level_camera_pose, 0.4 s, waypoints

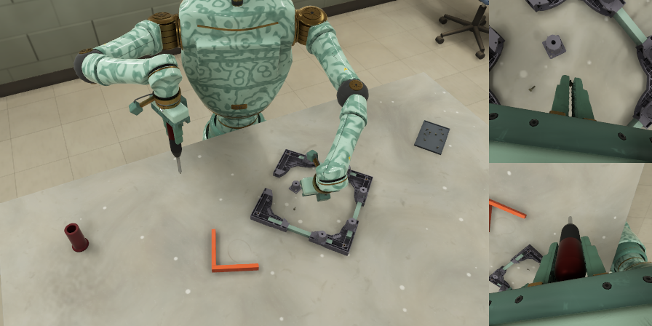R -191 804 808, 0 100 0, -66 0 75, 32. L 215 1032 790, -8 89 44, 98 0 17, 6. Base. Camera 1086, 0 75 66, 100 0 0
R452701452500600500434500575032 L554758447492589544598500517006 B500500500

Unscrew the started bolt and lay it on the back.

R452701452500600500434500575000 L555765447493589545599500515005
